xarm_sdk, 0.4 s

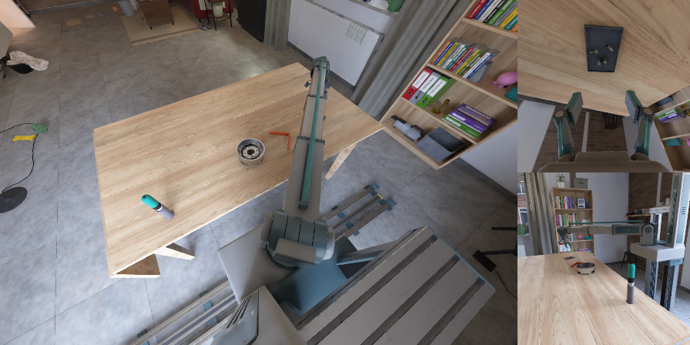R 645 -704 132, -32 -21 -92, 52 -85 1, 70. Base. Camera 14 136 844, 45 -26 -85, -50 -87 0
arm.set_servo_cartesian([644.7, -703.7, 132.4, 179.4, 22.5, 31.4])
arm.set_gripper_position(620)
base.move(0.0, 0.0, 0.0)

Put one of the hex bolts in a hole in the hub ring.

arm.set_servo_cartesian([651.7, -702.1, 122.9, 174.0, 29.6, 39.9])
arm.set_gripper_position(525)
